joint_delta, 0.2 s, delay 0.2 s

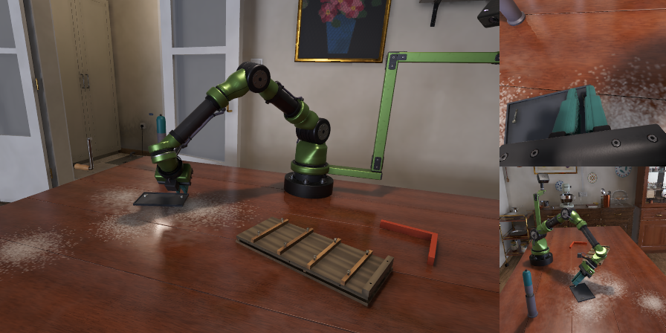R joints 32 53 -11 80 -56 92 -69, 243 -363 37, -69 -19 -70, -26 97 0, 13. Camera 1030 119 371, -91 -30 -27, -32 95 3

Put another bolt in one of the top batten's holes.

R501508502500503491509500
